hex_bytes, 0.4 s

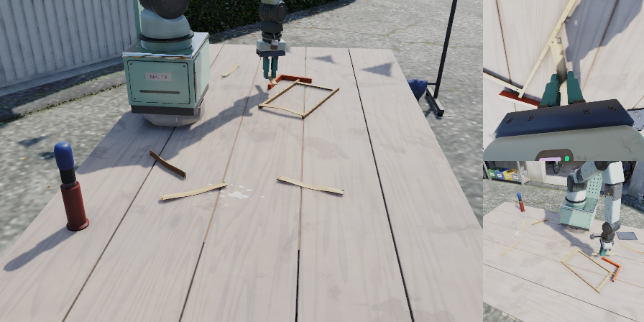R 101 573 1682, -2 100 -1, -97 -2 -24, 18. Camera 634, 0 48 88, 100 0 0

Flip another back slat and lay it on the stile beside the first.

C8A7C77EB7F77FA3E8D86
